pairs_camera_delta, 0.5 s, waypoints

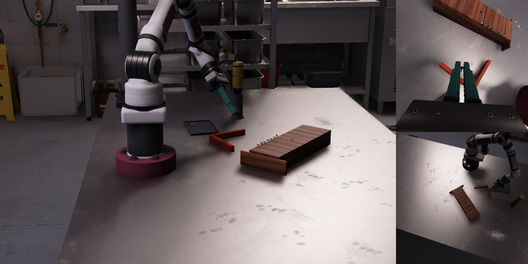R 117 -68 1972, 46 85 -26, -46 -2 -89, 6. Camera 621, -1 -95 -30

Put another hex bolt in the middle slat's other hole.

position x=+58 y=+17 z=-56 rotation rx=-12.4 ry=+26.3 rz=-14.6 grip=-6
